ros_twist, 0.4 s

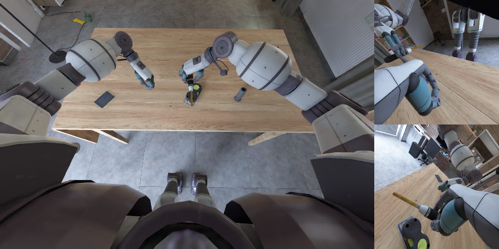R 594 9 944, 17 8 -98, -10 99 6, 25, tips 22 36 153, 30 81 155, 6 82 154. L 597 277 855, -13 4 -99, 43 90 -2, 0, tips 25 -49 132, 28 -65 135, 9 -56 78. Base. Camera 109 3 1504, 36 2 -93, 6 -100 0

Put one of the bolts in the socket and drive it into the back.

right_twist: {linear: {x: -0.011, y: 0.053, z: 0.039}, angular: {x: 0.34, y: -0.41, z: 0.47}}
right_gripper: {position: 0.010}
right_thumb: {thumb_x: 0.000, thumb_y: 0.000, thumb_z: 0.000}
right_index: {index_x: 0.000, index_y: 0.000, index_z: 0.000}
right_middle: {middle_x: 0.000, middle_y: 0.000, middle_z: 0.000}
left_twist: {linear: {x: 0.000, y: 0.000, z: 0.000}, angular: {x: 0.00, y: 0.00, z: 0.00}}
left_gripper: {position: 0.000}
left_thumb: {thumb_x: 0.000, thumb_y: 0.000, thumb_z: 0.000}
left_index: {index_x: 0.000, index_y: 0.000, index_z: 0.000}
left_middle: {middle_x: 0.000, middle_y: 0.000, middle_z: 0.000}
cmd_vel: {linear: {x: 0.000, y: 0.000}, angular: {z: 0.000}}
